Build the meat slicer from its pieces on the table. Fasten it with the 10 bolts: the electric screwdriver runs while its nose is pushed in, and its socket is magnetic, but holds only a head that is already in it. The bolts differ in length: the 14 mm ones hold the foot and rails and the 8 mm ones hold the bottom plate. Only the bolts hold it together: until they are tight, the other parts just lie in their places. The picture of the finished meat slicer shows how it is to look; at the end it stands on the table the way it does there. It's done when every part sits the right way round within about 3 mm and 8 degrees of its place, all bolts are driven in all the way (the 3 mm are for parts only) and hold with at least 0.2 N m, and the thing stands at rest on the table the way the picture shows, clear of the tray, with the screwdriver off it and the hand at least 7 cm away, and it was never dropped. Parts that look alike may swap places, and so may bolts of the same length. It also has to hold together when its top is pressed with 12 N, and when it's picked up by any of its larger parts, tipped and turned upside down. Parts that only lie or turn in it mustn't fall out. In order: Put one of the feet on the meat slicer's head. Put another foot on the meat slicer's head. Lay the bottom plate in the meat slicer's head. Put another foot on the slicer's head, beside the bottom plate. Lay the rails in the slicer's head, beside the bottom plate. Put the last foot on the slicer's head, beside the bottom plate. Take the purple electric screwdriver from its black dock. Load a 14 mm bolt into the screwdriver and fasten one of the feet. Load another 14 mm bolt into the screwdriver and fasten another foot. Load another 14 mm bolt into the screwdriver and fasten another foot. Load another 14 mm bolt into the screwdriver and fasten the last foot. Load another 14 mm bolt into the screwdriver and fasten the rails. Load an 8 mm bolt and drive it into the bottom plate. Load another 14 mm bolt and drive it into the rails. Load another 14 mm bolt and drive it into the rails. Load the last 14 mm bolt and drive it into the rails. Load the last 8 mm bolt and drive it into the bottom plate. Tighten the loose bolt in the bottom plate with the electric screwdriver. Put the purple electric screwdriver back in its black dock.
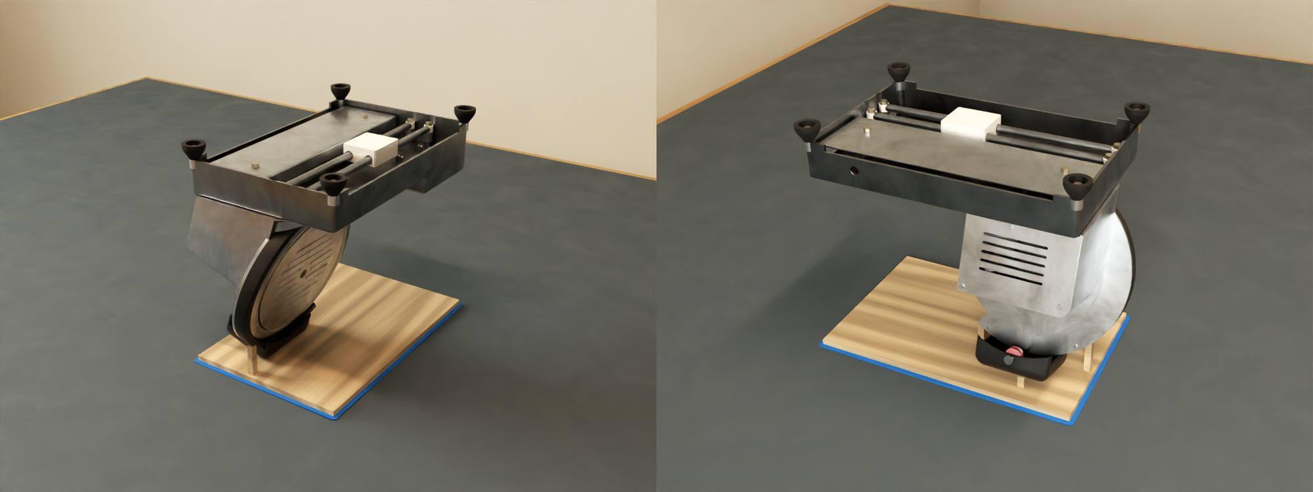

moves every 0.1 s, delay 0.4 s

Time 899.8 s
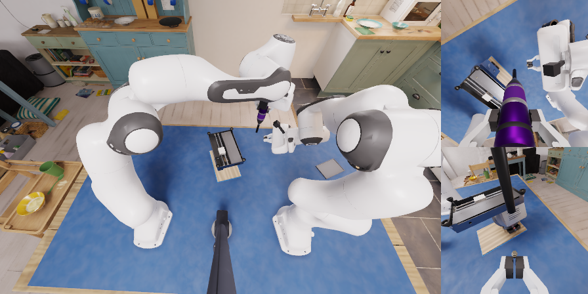C557 R561675381409538520525511596003e591563297 L551627385501600501589500454036e447575323

R497499500
R500499500
hold
Re507500501
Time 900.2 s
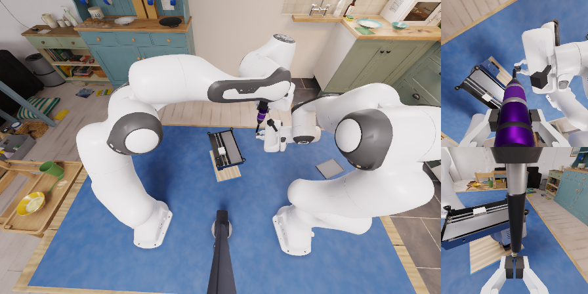C557 R551671384406528520521501598003e591563300 L551627385501600501589500454036e447575323

hold
hold
hold
hold
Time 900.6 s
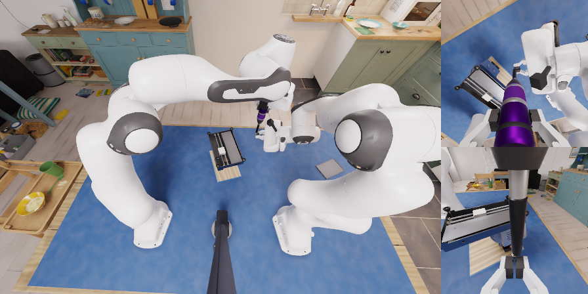C557 R551671384406528520521500598003e591563299 L551627385501600501589500454036e447575323

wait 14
L500499499
L499500497501500500500
L499501497
hold
L500500500
